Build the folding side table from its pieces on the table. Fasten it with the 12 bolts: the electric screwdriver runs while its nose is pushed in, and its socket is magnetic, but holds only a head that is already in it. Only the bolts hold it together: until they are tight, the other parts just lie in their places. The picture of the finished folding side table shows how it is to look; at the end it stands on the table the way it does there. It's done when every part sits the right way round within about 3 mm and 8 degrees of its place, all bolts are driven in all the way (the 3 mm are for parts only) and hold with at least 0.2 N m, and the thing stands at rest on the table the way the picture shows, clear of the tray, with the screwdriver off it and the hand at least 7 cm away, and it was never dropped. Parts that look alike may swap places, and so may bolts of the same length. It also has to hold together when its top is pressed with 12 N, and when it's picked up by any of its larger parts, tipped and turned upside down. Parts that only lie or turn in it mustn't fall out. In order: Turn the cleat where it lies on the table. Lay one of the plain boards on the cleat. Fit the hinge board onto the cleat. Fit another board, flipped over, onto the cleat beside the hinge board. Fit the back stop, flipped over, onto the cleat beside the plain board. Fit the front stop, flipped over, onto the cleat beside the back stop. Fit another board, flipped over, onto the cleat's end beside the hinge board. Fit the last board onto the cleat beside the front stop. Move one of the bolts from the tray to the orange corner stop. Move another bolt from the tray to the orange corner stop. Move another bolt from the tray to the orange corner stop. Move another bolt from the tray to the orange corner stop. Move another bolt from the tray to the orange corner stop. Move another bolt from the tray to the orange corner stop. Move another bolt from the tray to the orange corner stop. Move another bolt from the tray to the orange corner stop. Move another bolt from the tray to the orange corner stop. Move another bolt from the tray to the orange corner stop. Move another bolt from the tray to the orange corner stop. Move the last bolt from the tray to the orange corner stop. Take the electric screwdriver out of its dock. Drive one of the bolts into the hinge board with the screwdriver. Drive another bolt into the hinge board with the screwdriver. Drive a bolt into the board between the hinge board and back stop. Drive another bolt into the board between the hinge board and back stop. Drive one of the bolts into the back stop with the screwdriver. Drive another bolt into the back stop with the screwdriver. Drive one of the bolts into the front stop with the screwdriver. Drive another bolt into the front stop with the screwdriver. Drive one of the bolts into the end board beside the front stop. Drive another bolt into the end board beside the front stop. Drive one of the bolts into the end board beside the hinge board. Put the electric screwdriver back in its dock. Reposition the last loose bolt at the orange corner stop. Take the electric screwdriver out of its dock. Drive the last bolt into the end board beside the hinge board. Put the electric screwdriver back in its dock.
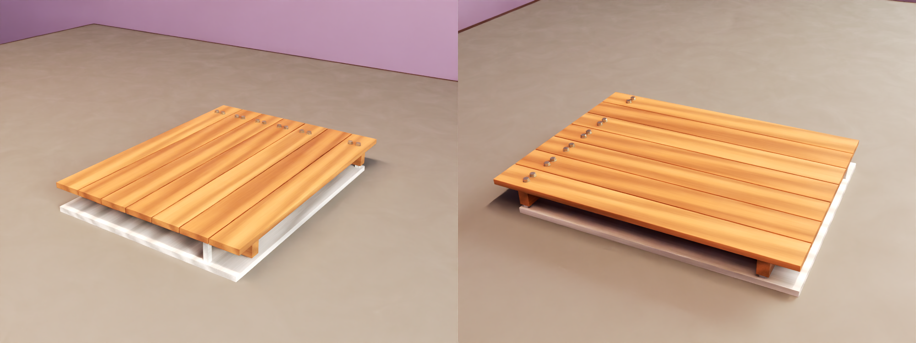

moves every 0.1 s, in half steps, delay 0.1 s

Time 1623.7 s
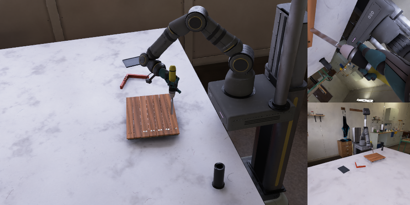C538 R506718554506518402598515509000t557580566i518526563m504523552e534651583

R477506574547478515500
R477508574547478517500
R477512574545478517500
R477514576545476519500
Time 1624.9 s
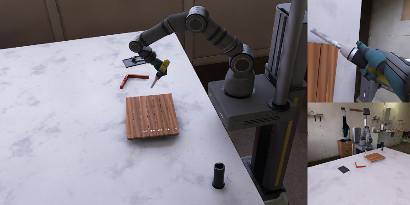C538 R496730592520582446578520560000t557580566i518526563m504523552e535650579

R471552606546456535500
R471552610545454537500
R472550612543450537500
R472548612541448537500e508492501
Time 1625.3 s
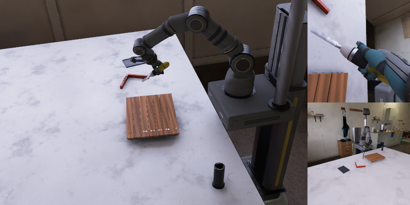C538 R491740612512596474556515581000t557580566i518526563m504523552e535649577

R472546612537444536500
R471544610532444534500
R473546598528450528500
R473550578522458523500
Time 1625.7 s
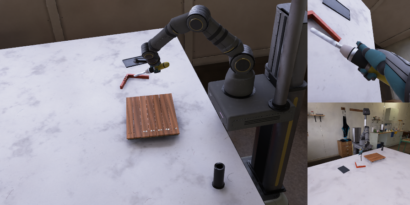C538 R486747630500600493529507596000t557580566i518526563m504523552e535649578

R476554554515472515500
R480556531
R483546515
R488534507
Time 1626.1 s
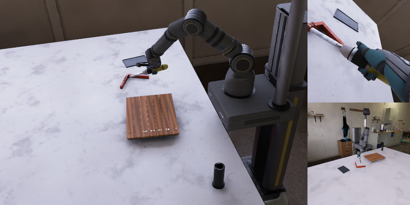C538 R483755636495600499517502599000t557580566i518526563m504523552e532653579

R492518503
hold
hold
R500500500
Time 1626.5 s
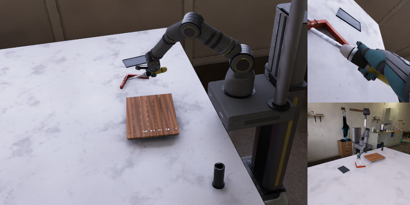C538 R482758637494600499516502599000t557580566i518526563m504523552e529656579

hold
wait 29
R498498500498500500500
R492500499
R488500499
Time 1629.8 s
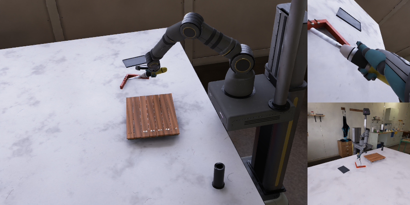C538 R482759637494600499516502599000t557580566i518526563m504523552e529656579

R486502499
R484502501
R484502501
R484502503
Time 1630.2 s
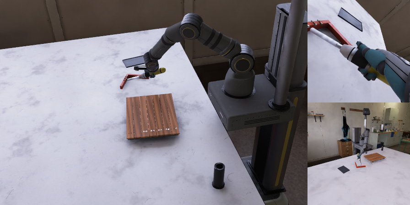C538 R480759637494600498517503599000t557580566i518526563m504523552e528658580

R486502503
R488502503
R488500503
hold
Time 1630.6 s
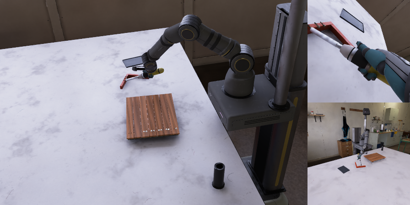C538 R477760637494600498516503599000t557580566i518526563m504523552e527659580

R492498503
R494498502
hold
R500498500
hold
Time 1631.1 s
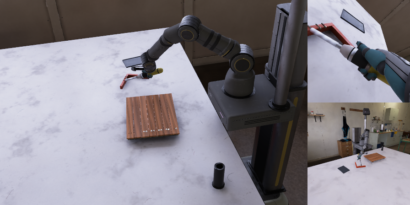C538 R476760638494600498517503599000t557580566i518526563m504523552e527660581

hold
hold
hold
hold
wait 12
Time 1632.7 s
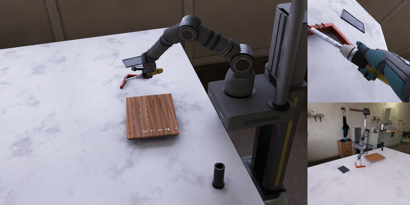C538 R476760638494600498516503599000t557580566i518526563m504523552e527660581

hold
hold
hold
hold
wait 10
